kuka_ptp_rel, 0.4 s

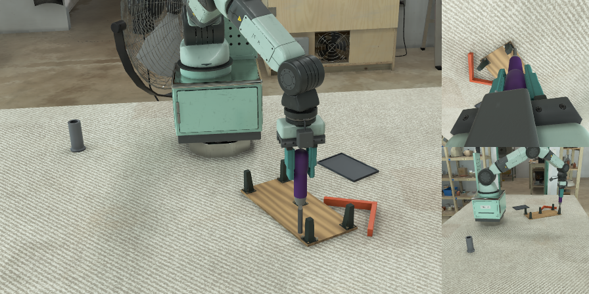R joints -4 57 29 73 -29 58 31, 563 172 185, 0 0 -100, 11 -99 0, 35. Camera 1819 -7 840, -91 0 -42, 3 100 -4

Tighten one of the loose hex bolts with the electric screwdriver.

PTP_REL {A1 -0.62, A2 0.26, A3 -0.27, A4 0.51, A5 -0.11, A6 -0.79, A7 0.74}
GRIP(0.4)
